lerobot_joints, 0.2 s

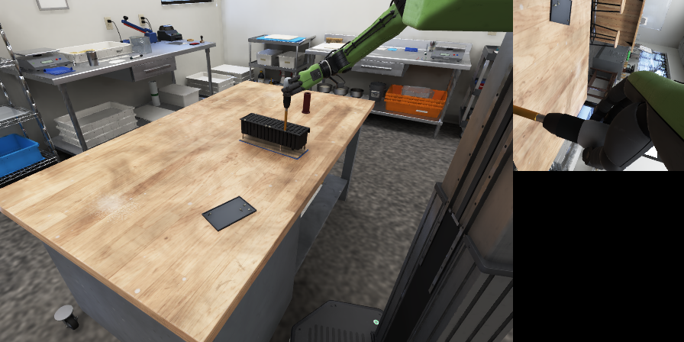R joints -34 63 64 48 -20, 361 -560 279, 84 -29 -46, 32 95 -1, 26, tips 16 26 124, 24 69 125, 5 66 125, -10 43 56. Torso joints 938. Base. Camera 260 526 606, 17 -82 -54, -98 -20 0
{"j1.pos": -34.4, "j2.pos": 63.0, "j3.pos": 64.3, "j4.pos": 48.1, "j5.pos": -20.5, "grip.pos": 27, "thumb_x.pos": 15.6, "thumb_y.pos": 26.1, "thumb_z.pos": 124.2, "index_x.pos": 23.8, "index_y.pos": 68.5, "index_z.pos": 125.2, "middle_x.pos": 5.5, "middle_y.pos": 66.0, "middle_z.pos": 125.5, "ring_x.pos": -9.9, "ring_y.pos": 42.8, "ring_z.pos": 56.3, "t1.pos": 938.5, "forward.pos": 0.0, "left.pos": 0.0, "turn_left.pos": 0.0}

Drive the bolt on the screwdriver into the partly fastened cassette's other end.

{"j1.pos": -34.2, "j2.pos": 62.8, "j3.pos": 64.2, "j4.pos": 48.0, "j5.pos": -20.5, "grip.pos": 12, "thumb_x.pos": 17.6, "thumb_y.pos": 60.6, "thumb_z.pos": 110.3, "index_x.pos": 21.7, "index_y.pos": 50.1, "index_z.pos": 119.6, "middle_x.pos": 5.9, "middle_y.pos": 49.3, "middle_z.pos": 118.5, "ring_x.pos": -9.8, "ring_y.pos": 42.8, "ring_z.pos": 56.2, "t1.pos": 938.6, "forward.pos": 0.0, "left.pos": 0.0, "turn_left.pos": 0.0}
